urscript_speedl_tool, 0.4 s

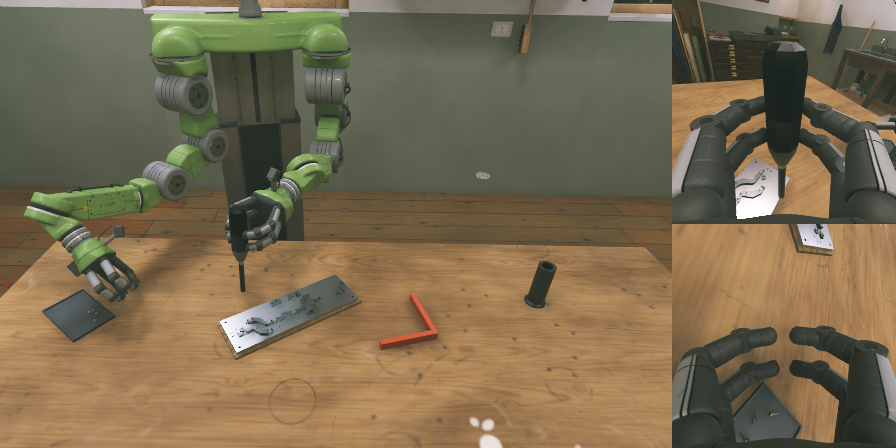R -459 658 704, 66 68 -33, 17 -56 -81, 10, tips 18 -13 131, 18 13 131, -18 13 131, -18 -13 131. L -190 489 701, -49 14 -86, -87 -10 48, 27, tips 18 21 146, 18 -22 146, -18 -22 145, -18 21 146. Base. Camera 717, 1 55 84, 100 -1 0

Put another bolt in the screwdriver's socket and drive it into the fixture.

speedl(in_tool([-0.059, -0.008, -0.029, 0.63, -0.13, -1.19]), a=5) # right
rq_move(233) # right
set_thumb([0.000, 0.000, 0.000]) # right
set_index([0.000, 0.000, 0.000]) # right
set_middle([0.000, 0.000, 0.000]) # right
set_ring([0.000, -0.004, 0.000]) # right
speedl(in_tool([-0.025, -0.172, -0.098, 0.38, 0.04, 0.12]), a=5) # left
rq_move(231) # left
set_thumb([0.000, 0.000, 0.000]) # left
set_index([0.000, 0.000, 0.000]) # left
set_middle([0.000, 0.000, 0.000]) # left
set_ring([0.000, 0.000, 0.000]) # left
set_base([0.000, 0.000, 0.000])
